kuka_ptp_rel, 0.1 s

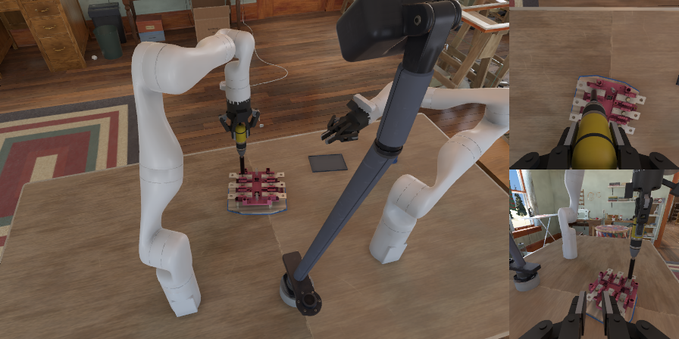R joints -66 76 -78 104 -2 68 100, 388 -239 250, -25 94 -24, 97 26 0, 18. L joints 30 24 -7 81 3 74 -37, 455 59 282, 1 -1 -100, 0 -100 1, 36. Camera -408 223 989, 68 -17 -71, -25 -97 -1

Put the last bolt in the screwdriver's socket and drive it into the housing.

L: PTP_REL {A1 -0.01, A2 0.01, A3 0.00, A4 0.29, A5 0.01, A6 -0.30, A7 -0.01}
L: GRIP(0.0)
